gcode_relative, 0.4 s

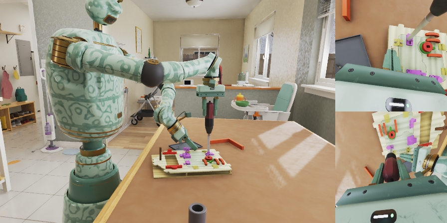R 577 -49 212, 1 -1 -100, -96 -26 -1, 34. L 515 -15 38, 68 10 -73, 13 -99 0, 2. Base. Camera 536 -992 410, -15 97 -20, 99 15 0

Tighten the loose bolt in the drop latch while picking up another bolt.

T1 G91 G1 X0.5 Y0.1 Z-2.9 A0.0 B0.0 C0.0 S24.4
T2 G91 G1 X0.0 Y0.0 Z0.0 A0.0 B0.0 C0.0 S0.0
